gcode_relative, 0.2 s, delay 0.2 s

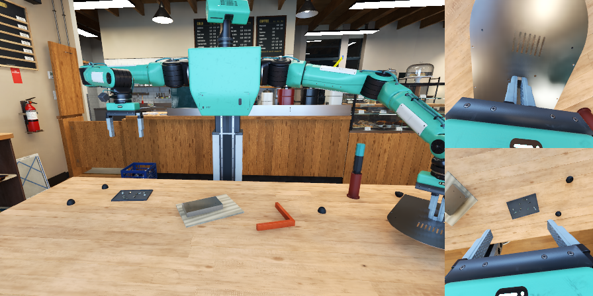R 349 -371 283, 0 0 -100, 0 -100 0, 110. L 531 655 80, 0 0 -100, -71 -70 0, 7. Base. Camera 1146 82 431, -97 -9 -24, -9 100 -1

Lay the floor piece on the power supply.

T2 G91 G1 X-8.4 Y-43.7 Z0.2 A0.0 B0.4 C-12.5 S0.2
